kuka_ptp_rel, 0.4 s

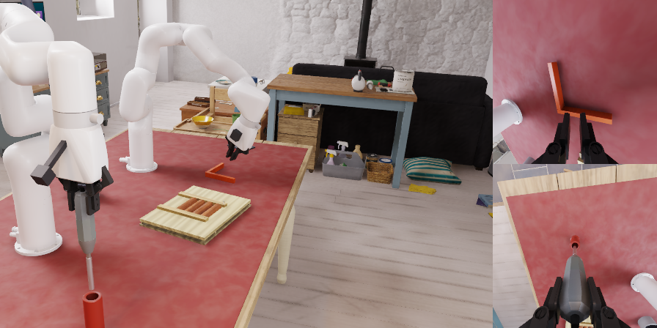R joints -14 -5 -24 105 -2 79 59, 415 -618 327, 0 0 -100, -99 11 0, 33. L joints -8 13 8 122 -8 70 75, 444 349 104, -40 10 -91, 85 -32 -41, 13. Camera 899 -1329 713, -22 91 -35, 97 25 4

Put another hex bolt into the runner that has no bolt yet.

R: GRIP(20.0)
L: PTP_REL {A1 -1.79, A2 -3.83, A3 -5.96, A4 6.38, A5 -12.22, A6 -4.54, A7 11.77}
L: GRIP(13.8)
